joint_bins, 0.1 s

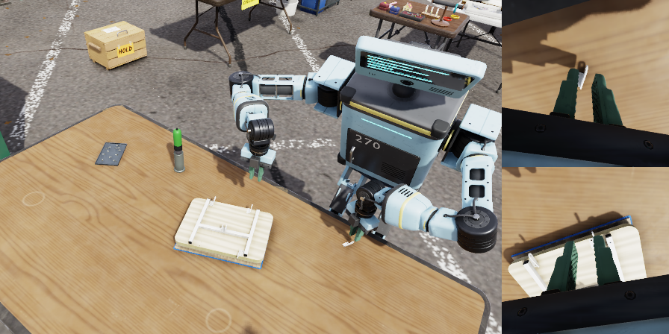R joints 92 70 -69 125 83 -94 38, 399 -330 165, -1 -1 -100, -26 97 0, 20. L joints 107 20 -111 123 71 -75 -101, 319 53 49, 0 0 -100, 47 88 0, 18. Torso joints 427. Base. Camera 1291 190 1094, -65 -39 -65, -57 82 7

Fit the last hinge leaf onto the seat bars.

128 128 128 128 128 128 128 47 128 128 128 128 128 128 126 48 128 128 128 128
